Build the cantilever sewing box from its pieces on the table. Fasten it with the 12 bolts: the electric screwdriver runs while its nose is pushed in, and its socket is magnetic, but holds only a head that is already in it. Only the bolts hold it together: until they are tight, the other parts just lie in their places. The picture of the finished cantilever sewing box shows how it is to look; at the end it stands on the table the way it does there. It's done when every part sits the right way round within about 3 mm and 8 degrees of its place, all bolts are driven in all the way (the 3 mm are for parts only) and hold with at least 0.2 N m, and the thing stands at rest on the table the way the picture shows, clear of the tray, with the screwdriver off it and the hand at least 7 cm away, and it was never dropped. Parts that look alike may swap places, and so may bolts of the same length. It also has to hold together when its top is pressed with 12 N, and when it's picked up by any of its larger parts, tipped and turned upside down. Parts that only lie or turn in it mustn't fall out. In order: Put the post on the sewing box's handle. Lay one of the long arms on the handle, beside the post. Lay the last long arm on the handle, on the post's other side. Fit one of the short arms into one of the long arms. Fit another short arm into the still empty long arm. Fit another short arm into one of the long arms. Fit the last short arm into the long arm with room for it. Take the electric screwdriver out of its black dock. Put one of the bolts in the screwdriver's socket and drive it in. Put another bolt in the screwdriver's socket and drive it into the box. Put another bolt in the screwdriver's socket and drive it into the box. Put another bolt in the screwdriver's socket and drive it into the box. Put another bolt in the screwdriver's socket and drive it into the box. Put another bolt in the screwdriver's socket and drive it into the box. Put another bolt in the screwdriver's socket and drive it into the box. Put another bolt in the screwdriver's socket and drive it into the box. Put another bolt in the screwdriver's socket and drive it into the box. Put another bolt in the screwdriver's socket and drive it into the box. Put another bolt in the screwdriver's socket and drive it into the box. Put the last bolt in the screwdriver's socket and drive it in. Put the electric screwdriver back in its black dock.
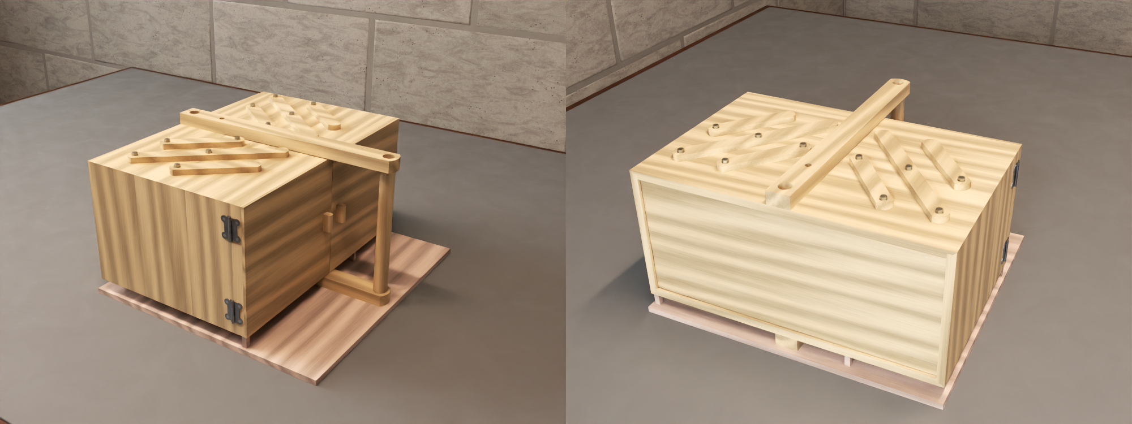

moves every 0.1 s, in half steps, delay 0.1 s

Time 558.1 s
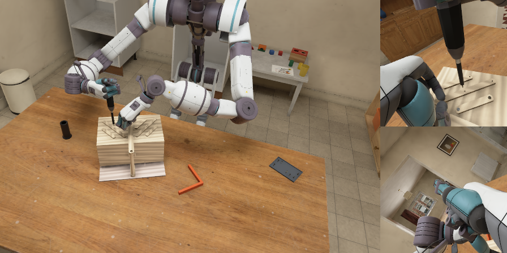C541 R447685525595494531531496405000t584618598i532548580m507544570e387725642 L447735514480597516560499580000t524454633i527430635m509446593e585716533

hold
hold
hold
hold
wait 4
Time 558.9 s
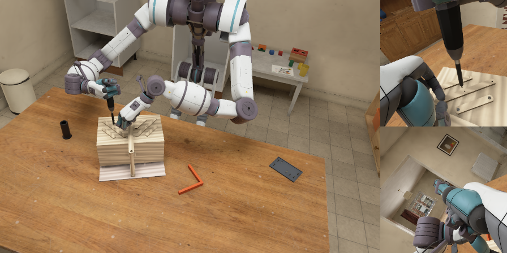C541 R447685525595493531531496405000t584618598i532548580m507544570e387725642 L446734514479597516560500580000t524454633i527430635m509446593e585716534

hold
R501500502
R501502502
R499508504
R499512504
R499516504
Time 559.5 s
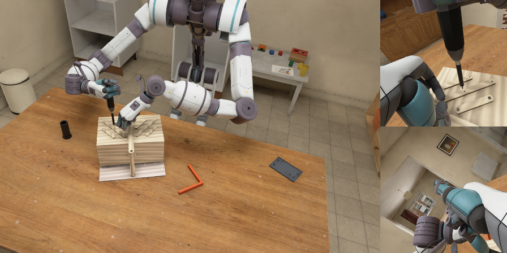C541 R447686525595494531531496405000t584618598i532548580m507544570e388725642 L446734514479597516560500580000t524454633i527430635m509446593e585716533

R501514504
R501512502
R501508502
R500506500
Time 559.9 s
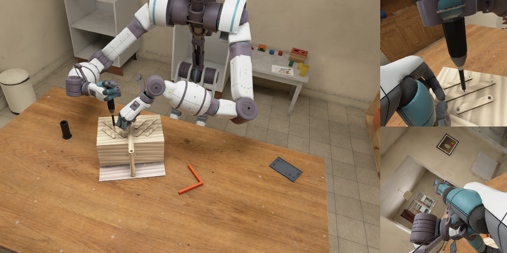C541 R447689526595493531531496405000t584618598i532548580m507544570e388726644 L446734514479597516560500580000t524454633i527430635m509446593e585716533

R500504500
hold
hold
hold
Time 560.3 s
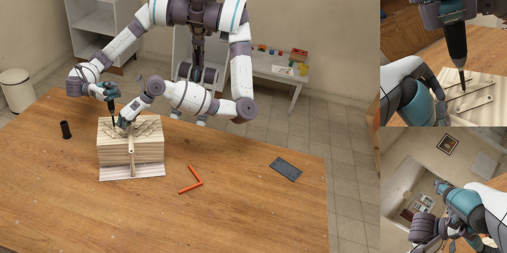C541 R447690526595495531531496405000t584618598i532548580m507545570e388726644 L447734514479597516560500580000t524454633i527430635m509446593e585716534

R500502500500500500500
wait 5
R500500500
R498496501
R498496499
R498496499
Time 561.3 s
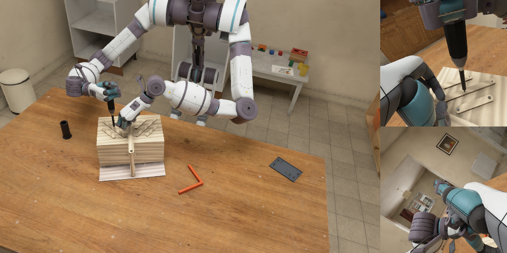C541 R447690526595494531531496405000t584618598i532548580m507544570e388726644 L446735514479597516560500580000t524454633i527430635m509446593e585716533

R499498498
R500500500
R500502500
R500502500
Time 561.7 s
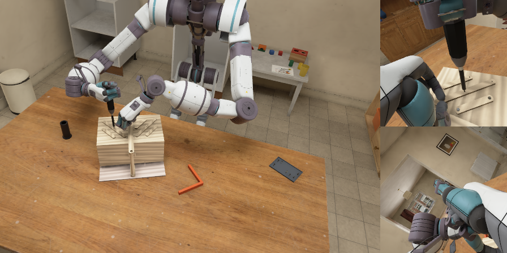C541 R446690526595494531531496405000t584618598i532548580m507544570e388726643 L446734514479597516560500580000t524454633i527430635m509446593e585716533

R500502500
hold
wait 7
R500500500
R500504500
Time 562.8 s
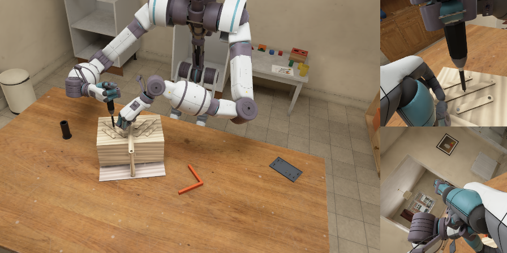C541 R446690526595494531531496405000t584618598i532548580m507544570e389727643 L446734514479597516560500580000t524454633i527430635m509446593e585716533

R500506500
R500508500
R501506502
R501506502
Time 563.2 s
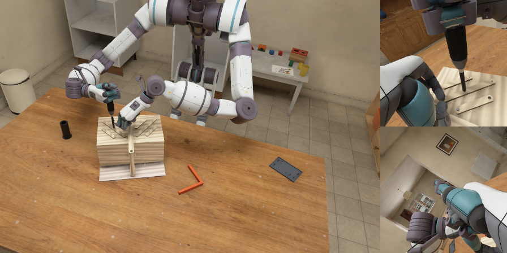C541 R446692526595494531531496405000t584618598i532548580m507544570e389727644 L446734514479597516560500580000t524454633i527430635m509446593e585716534

R500506500
hold
hold
hold
R500502500e520522498
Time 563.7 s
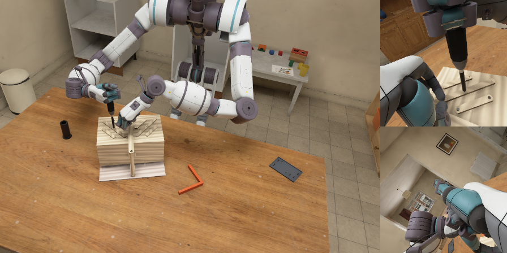C541 R446692526595495531531496405000t584618598i532548580m507544570e389727644 L447734514479597516560500580000t524454633i527430635m509446593e585716534

R500504500
R502508499
Ri500502495
hold
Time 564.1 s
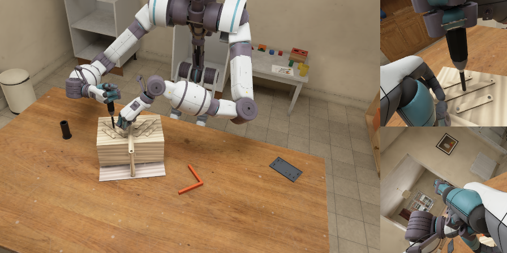C541 R446692526595495531531496405000t584618598i532548580m507545570e391729643 L447734514479597516560500580000t524454633i527430635m509446593e585717533

hold
R499506498
hold
hold
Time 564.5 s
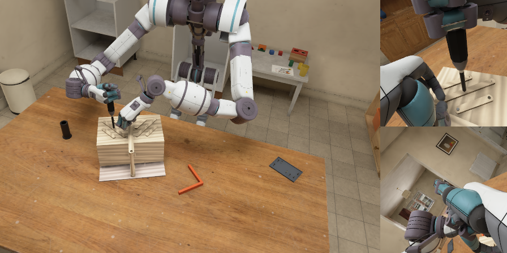C541 R446693526595496531531496405000t584618598i532548580m507545570e391729643 L447734514479597516560500580000t524454633i527430635m509446593e585717533

hold
hold
hold
R499506498
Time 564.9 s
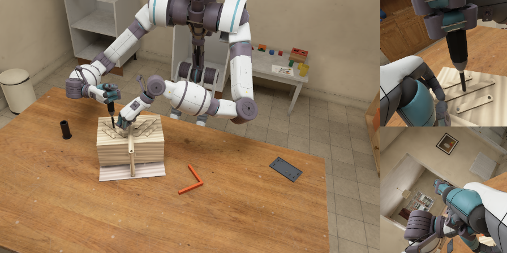C541 R446693526595496531531496405000t584618598i532548580m507544570e391729643 L447734514479597516560500580000t524454633i527430635m509446593e585717533

hold
Lt500501500i500499500
L504500499498504501500t500502500i500498500
L512498498498510499500
